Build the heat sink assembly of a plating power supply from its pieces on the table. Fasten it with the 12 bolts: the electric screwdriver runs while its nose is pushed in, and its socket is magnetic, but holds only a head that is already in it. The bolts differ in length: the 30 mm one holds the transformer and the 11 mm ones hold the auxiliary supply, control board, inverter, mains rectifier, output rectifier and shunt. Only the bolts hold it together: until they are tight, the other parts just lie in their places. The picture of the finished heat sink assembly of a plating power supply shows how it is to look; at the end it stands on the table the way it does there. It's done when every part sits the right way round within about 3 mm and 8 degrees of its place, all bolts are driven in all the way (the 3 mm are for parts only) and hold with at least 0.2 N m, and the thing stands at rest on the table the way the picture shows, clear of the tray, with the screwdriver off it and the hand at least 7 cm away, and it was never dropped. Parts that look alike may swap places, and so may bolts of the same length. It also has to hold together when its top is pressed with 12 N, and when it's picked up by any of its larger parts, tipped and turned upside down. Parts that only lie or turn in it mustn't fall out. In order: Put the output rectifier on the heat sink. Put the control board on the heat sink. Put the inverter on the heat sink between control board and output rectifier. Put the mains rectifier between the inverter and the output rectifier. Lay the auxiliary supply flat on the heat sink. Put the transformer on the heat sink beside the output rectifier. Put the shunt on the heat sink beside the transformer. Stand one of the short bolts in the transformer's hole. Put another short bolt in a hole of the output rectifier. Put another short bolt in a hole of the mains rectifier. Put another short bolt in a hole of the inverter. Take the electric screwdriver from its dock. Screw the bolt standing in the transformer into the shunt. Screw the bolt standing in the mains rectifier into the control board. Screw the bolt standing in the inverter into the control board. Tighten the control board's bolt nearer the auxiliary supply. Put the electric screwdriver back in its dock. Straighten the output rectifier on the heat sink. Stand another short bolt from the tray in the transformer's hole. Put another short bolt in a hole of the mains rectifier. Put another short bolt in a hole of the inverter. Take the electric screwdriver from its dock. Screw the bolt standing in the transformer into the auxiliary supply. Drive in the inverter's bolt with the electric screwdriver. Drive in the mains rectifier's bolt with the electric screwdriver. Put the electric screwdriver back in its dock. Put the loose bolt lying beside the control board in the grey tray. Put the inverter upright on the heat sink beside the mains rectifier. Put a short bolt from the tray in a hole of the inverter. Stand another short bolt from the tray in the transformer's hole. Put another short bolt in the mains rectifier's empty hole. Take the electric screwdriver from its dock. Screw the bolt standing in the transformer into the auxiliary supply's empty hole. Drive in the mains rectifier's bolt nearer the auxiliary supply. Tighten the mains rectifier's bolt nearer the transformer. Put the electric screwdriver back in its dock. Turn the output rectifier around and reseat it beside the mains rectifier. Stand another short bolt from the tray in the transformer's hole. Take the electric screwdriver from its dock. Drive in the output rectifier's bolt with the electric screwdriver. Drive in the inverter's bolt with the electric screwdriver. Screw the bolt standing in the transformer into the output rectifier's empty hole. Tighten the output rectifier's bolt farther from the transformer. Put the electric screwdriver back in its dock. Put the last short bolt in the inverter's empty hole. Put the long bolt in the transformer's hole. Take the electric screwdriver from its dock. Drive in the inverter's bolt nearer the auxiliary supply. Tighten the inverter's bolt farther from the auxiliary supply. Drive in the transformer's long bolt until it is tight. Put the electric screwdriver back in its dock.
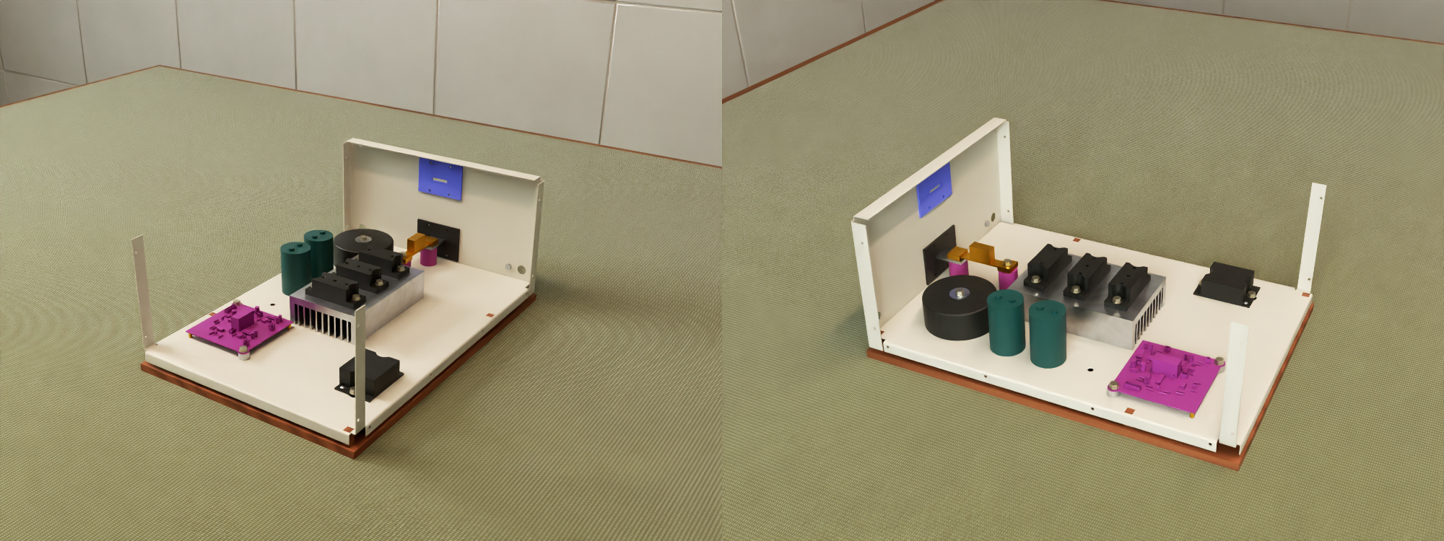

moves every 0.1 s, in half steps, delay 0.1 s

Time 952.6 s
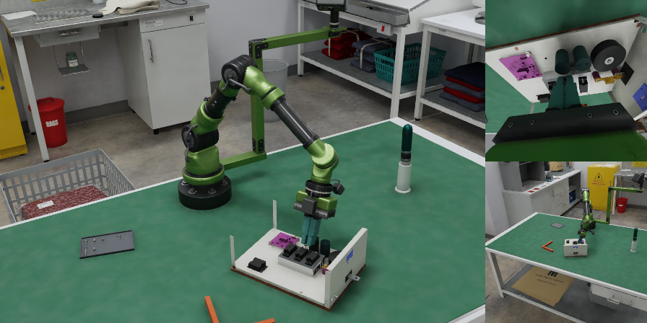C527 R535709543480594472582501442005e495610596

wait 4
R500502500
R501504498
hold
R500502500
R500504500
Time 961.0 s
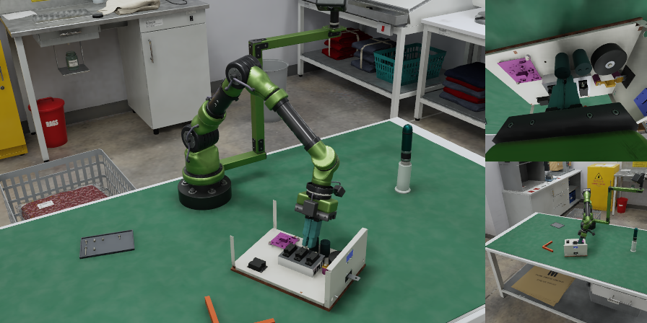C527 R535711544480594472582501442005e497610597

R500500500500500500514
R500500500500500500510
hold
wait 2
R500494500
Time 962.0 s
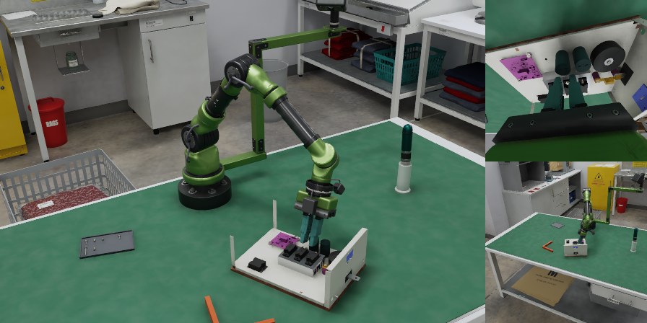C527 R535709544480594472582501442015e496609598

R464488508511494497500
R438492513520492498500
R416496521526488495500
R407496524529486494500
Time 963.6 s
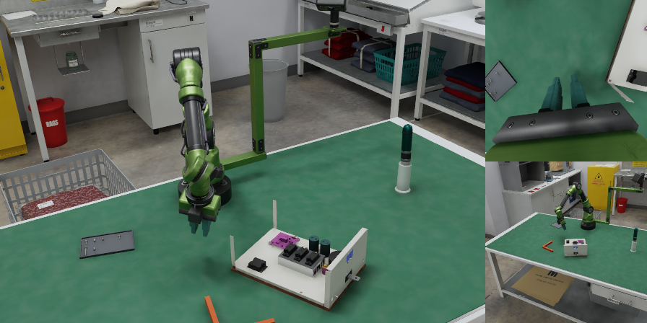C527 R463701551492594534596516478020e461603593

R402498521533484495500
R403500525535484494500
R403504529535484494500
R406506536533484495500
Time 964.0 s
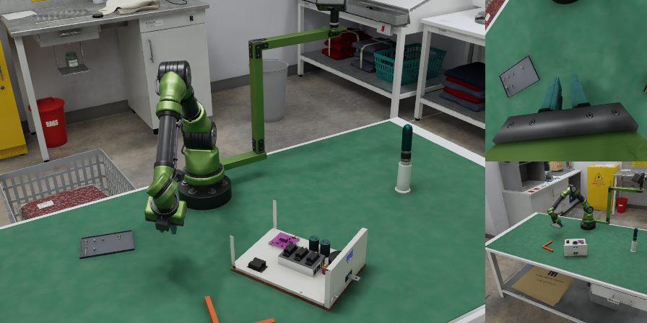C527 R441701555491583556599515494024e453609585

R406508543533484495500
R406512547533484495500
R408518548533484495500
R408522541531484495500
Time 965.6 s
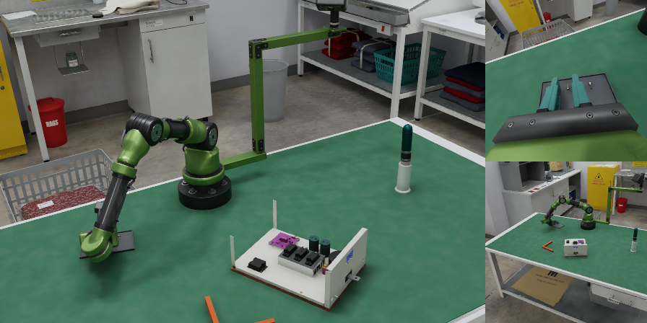C527 R392716574477543588597500525024e434635568

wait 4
R500500500500500500495
hold
hold
hold
R500500500500500500495
R500500500500500500495
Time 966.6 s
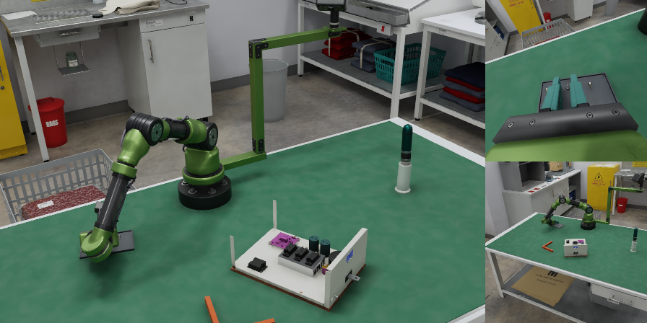C527 R392716574477543588597500525017e434635568

R500500500500500500495
R500500500500500500495
hold
R500504500500502500500
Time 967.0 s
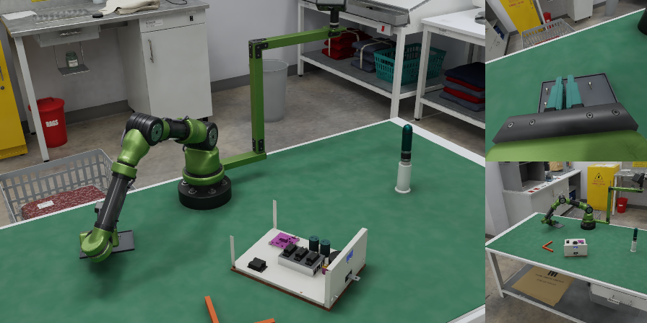C527 R392716574477543588597500525009e434635568

R502510501
R501514502500504500500
R501514502
R499508502500502500500
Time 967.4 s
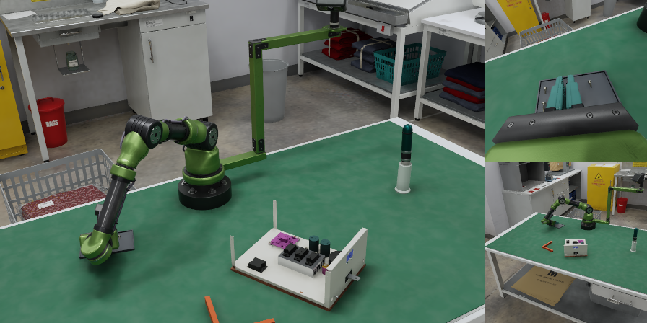C527 R392719574479543588597500523009e434637567

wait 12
R500500500500500500497
hold
hold
R500500500500500500508
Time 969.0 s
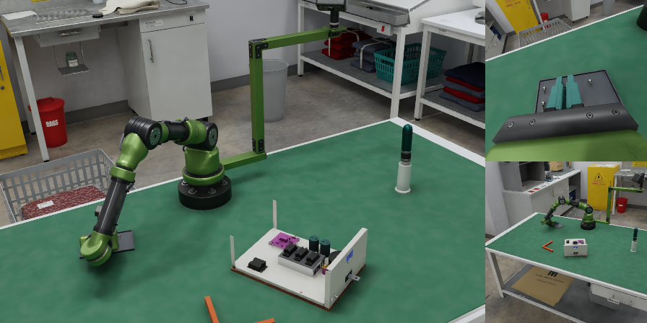C527 R392719574480543588597500523009e433638567

R500500500500500500497
hold
R500500500500500500497
hold
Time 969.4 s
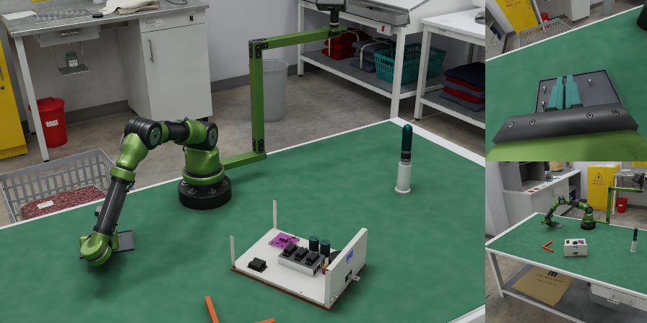C527 R392719574480543588597500523007e433638567

hold
hold
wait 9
R500500500500500500512
hold
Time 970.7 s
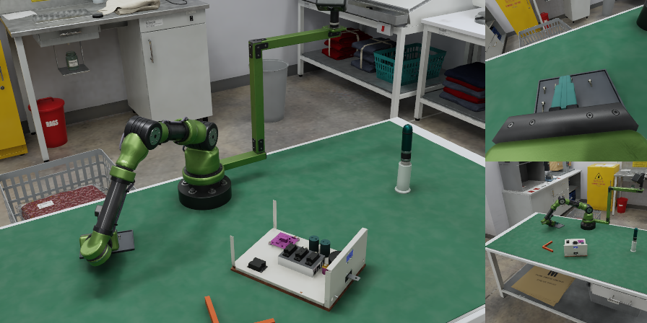C527 R392719574480543588597500523000e433638567

hold
hold
R500498500
R499494502
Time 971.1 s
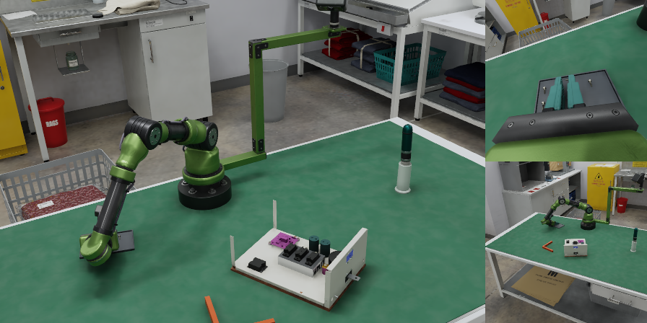C527 R392719574480543588597500523012e433638567

R499490502
R500486500
R501484498500500500504
R501484498
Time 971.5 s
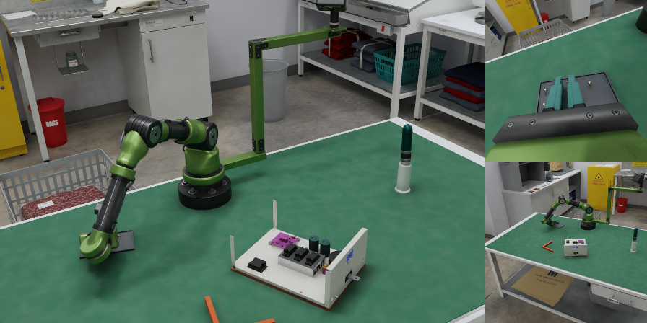C527 R392717575480543588597500523012e434636568

R501486498500500500512
R501486498
R499492496
R501502496
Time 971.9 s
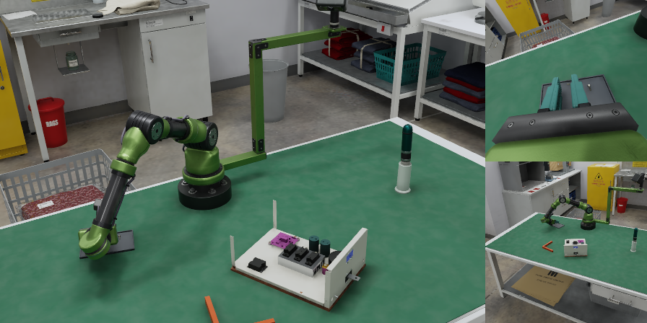C527 R393714574480543588597500523024e435634568

R501512498
R501514498
R500512500
hold
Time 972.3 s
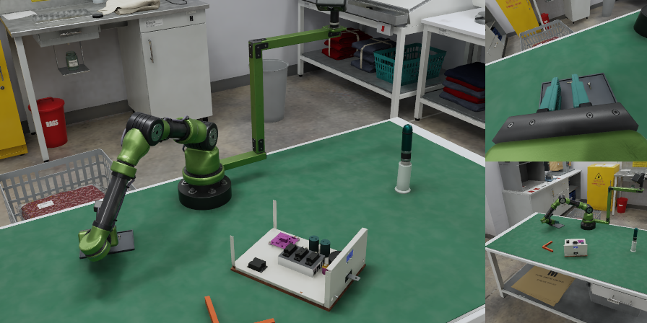C527 R393716574480543588597500523024e435636568

hold
hold
R500500500
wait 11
R494496498500498500500
R489490497500496500500
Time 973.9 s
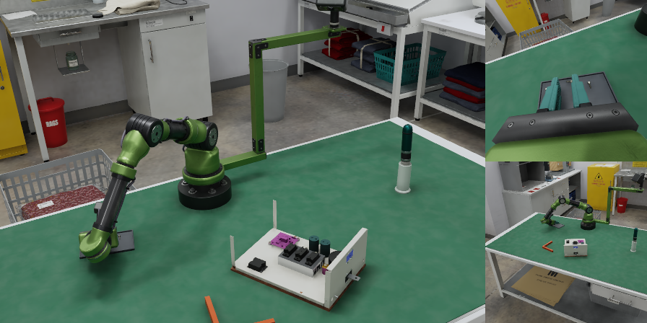C527 R393716574479543588597500523024e434636568

R480488496500492500500
R476488495500490500500
R480498496500490500500
R485508495500492500500
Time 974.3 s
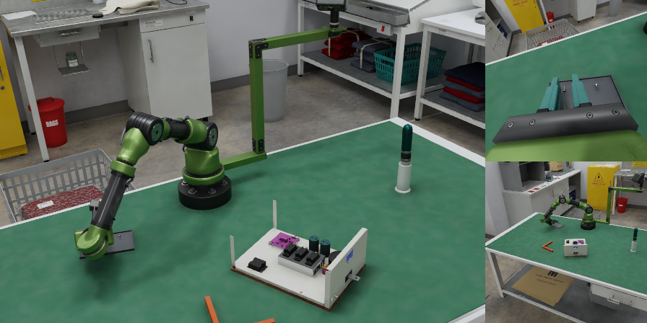C527 R388714573474543587596500528024e435635568

R492514498
R498514499
R500510500
hold
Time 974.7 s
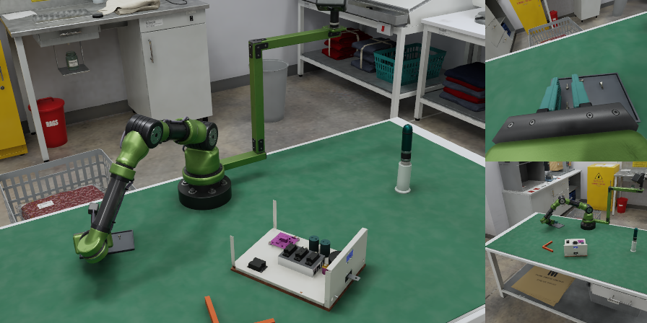C527 R387717572472543586595500531024e434637567

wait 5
R500500500500500500495
hold
hold
hold
R500500500500500500495
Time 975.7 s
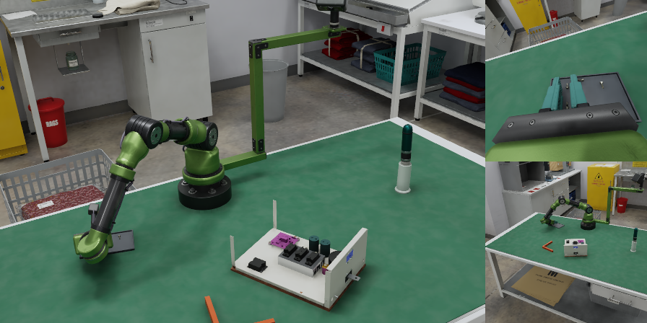C527 R387717572472543586595500531019e434637567

hold
R500500500500500500496
hold
hold
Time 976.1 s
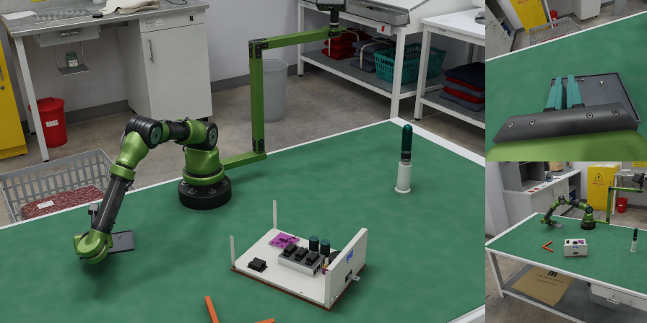C527 R387717572472543586595500531010e434637567

R499502502
R499506504
R499510504
R499512504500502500500
R497510503
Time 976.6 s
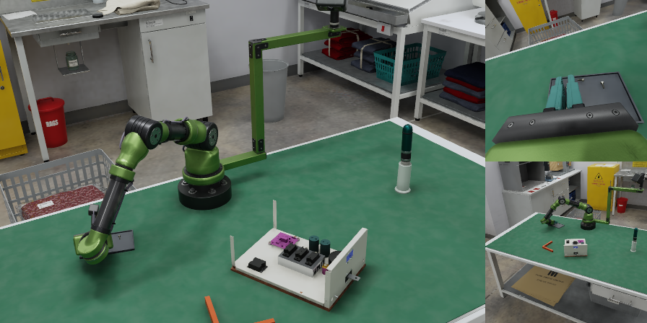C527 R387718573472543586595500531010e434638567

hold
hold
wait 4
R501498498
hold
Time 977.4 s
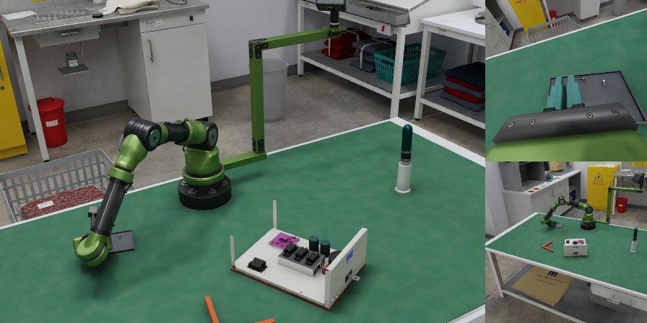C527 R386719573473543586595500530010e433638567

hold
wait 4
R502500501
hold
hold
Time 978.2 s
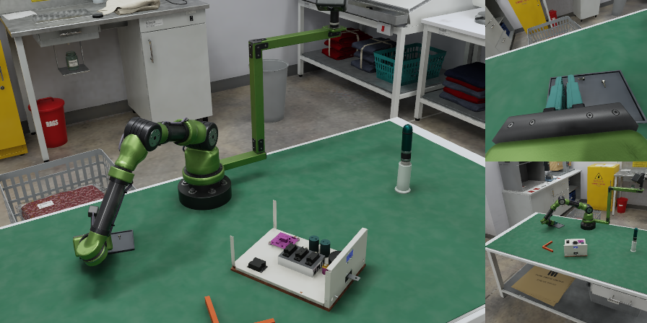C527 R387719573473543586595500530010e433638567

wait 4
R499500502
hold
hold
hold
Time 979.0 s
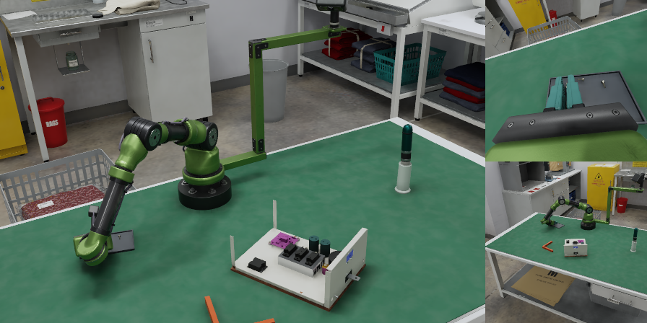C527 R387719573473543586595500530010e433638567

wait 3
R500500500500500500497
R500500500500500500508
hold
hold
R500500500500500500497
hold
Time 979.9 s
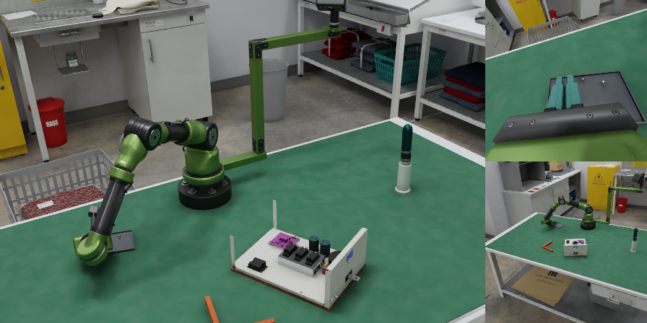C527 R387719573473543586595500530008e433638567

hold
hold
hold
hold
R500500500500500500508
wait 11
R500500500500500500506
R500496500
R498490499
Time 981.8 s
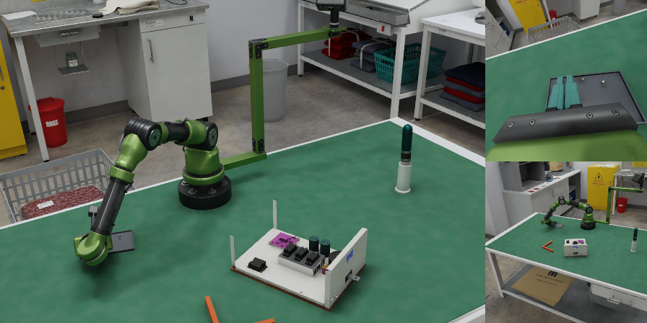C527 R387719573473543586595500530005e433638567

R500484500
R504480499
R518482497496502501500
R535488496489506501500
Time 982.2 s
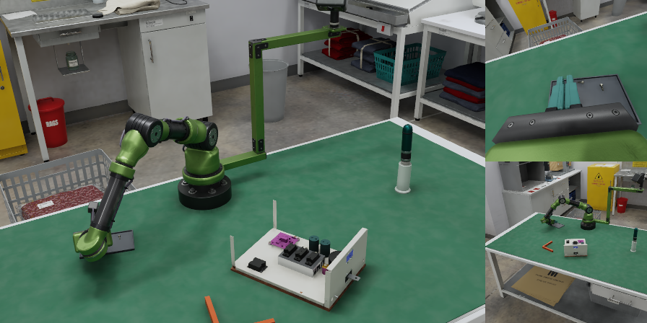C527 R387716573473543586595500530005e434636568

R561494491482510503500
R584496484476512503500e517450526
R594494474472514504500
R594494466472516504500
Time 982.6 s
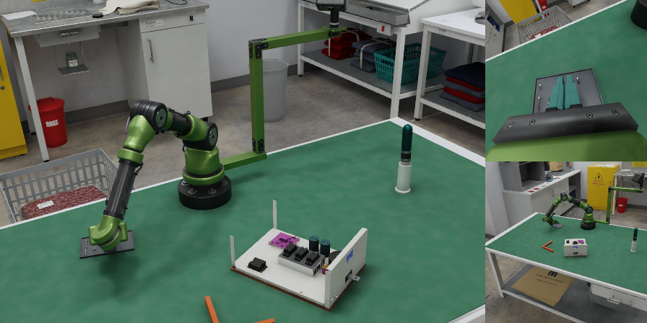C527 R402714571478555580597506523005e437628571

R594496459472516504500
R592496452470514503500
R591494454470514503500
R590492456469516505500
